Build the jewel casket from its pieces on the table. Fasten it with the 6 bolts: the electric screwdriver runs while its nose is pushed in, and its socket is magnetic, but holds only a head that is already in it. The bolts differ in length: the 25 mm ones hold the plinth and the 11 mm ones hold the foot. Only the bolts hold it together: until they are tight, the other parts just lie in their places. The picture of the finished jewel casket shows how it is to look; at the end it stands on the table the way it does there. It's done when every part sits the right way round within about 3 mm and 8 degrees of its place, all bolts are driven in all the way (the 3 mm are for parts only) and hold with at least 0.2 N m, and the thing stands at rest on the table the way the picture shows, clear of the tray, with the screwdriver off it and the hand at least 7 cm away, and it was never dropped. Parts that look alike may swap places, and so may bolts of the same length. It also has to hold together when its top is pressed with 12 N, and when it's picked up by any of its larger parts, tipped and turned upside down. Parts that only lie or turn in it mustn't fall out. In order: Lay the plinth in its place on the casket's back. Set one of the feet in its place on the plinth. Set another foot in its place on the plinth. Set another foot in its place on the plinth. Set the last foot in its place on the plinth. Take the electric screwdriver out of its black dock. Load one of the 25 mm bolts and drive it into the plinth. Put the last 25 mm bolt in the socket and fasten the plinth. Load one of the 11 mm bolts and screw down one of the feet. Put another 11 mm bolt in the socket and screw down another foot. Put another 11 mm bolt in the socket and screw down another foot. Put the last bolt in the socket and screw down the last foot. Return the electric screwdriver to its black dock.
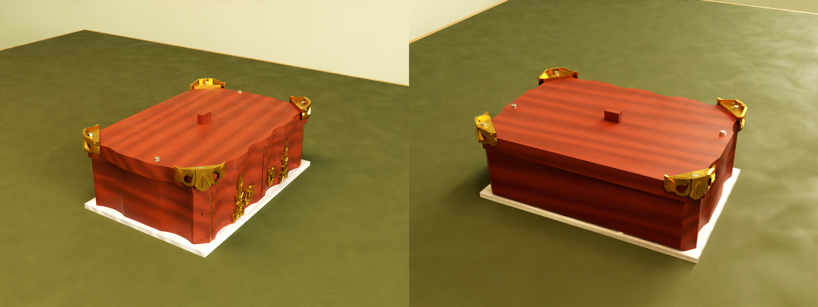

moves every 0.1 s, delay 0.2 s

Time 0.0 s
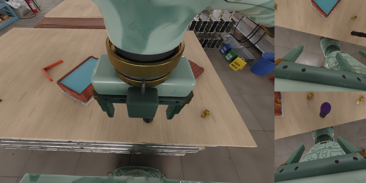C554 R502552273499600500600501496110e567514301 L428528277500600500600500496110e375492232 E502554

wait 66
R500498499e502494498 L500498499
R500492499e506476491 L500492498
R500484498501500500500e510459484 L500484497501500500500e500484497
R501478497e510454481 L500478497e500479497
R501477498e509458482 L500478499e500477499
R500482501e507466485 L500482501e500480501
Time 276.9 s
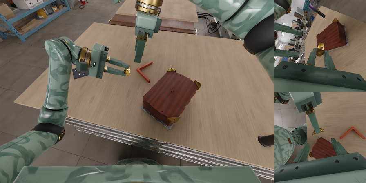C556 R500560329480597483500517599072e572528307 L491575326592539501462590479025e422599272 E500556

R498498498500499501500 L502498499501501498500
R499499498500499500500 L502498499
R500499499500499500500
hold
hold
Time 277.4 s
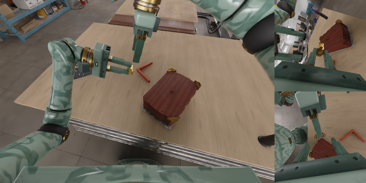C556 R499559328479596482496517598072e571528307 L494573326594534500467593483025e425600272 E500556

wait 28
R499500499500500500503
R497506498501500500500
R494515496501500499496
R494520494501499499500
R495521493
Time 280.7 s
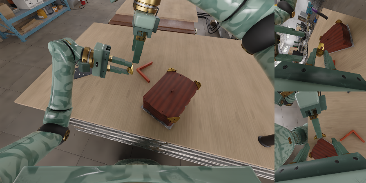C556 R498561328480596483495516599073e571530307 L494573326594534500466593483025e425600272 E500556

R497517495
R498512498
R498508499
R498505499500500500503
R499503499
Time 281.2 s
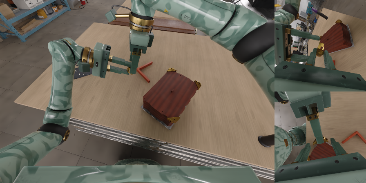C556 R496570326480597484495516599068e570536307 L494573326594534500466593483025e425600272 E500556

R500502499500500500495
hold
hold
R500499499501500500464
hold
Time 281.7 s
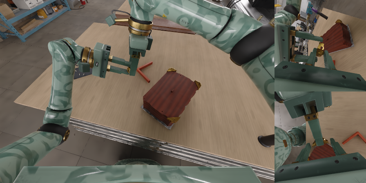C556 R495572326480597483495516599066e570537307 L494573326594534500466593483025e425600272 E500556

R500499500500500500500
hold
hold
hold
hold
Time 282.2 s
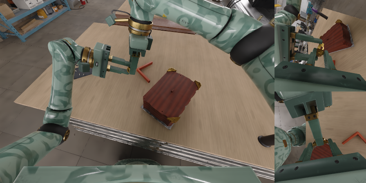C556 R495572326481597484494516599052e570537307 L494573326594534500467593483025e425600272 E500556

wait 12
L500500499500500500514
hold
hold
L500499500
L499499500
R500500499 L491496499
L480493499e485496501
L469490499500500505500
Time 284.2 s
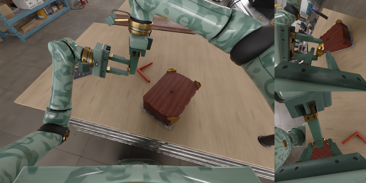C556 R495572326480597484495515599052e570537307 L493573326594534500467593483039e424599272 E500556

L462489498500500511500
L457496496500501518500e453469510
L452504496500501525500
R505508494502500497500 L450509497500500528500
R510518487504499492500 L450512498500500528500e460460502
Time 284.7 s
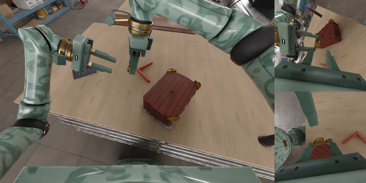C556 R495572326480597484495515599052e570537307 L476569325587549500452586483039e407590275 E500556

R514527482506499488500 L451511497499500528500
R516534480507499485500e501507500 L450510496499500528500
R516536481507498485500 L449508494500501528500
R515534483507498486500 L449506493500501528500
R512526489505499490500 L453505495500500526500e479459491
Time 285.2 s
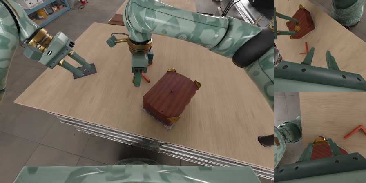C556 R501585317500600494495506600052e572540307 L445576323546589500412545483039e382564275 E500556

R507517494503500495500 L459504497500500522500e483463491
R503510497501500497500 L470502498500500516500
R501507499 L481502499500500511500
R501504501 L490501499500500507500e497491499
R501503501 L494500498500500504500
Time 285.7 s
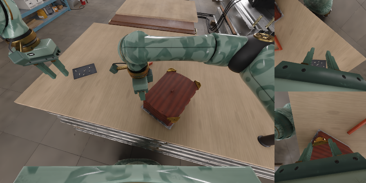C556 R506597314513599501494500600052e570542307 L424578321509600500402509483039e375550271 E500556

R500501500 L496500498500500502500
L498501498500500501500
L499500499500500501500
hold
hold
